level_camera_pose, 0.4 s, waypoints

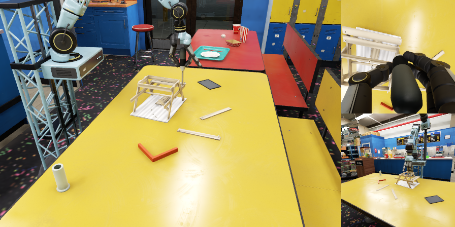R 58 484 1428, 5 100 -2, 97 -6 -22, 23, tips 0 -20 175, 30 19 177, 0 26 178, -30 107 171. Base. Camera 729, 0 49 87, 100 1 0
R514621607505600498597494478023t500500500i500500500m500500500r500500500 B500500500

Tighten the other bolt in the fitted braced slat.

R513621609503600495569494427009t500524490i500481492m500479492r500500499
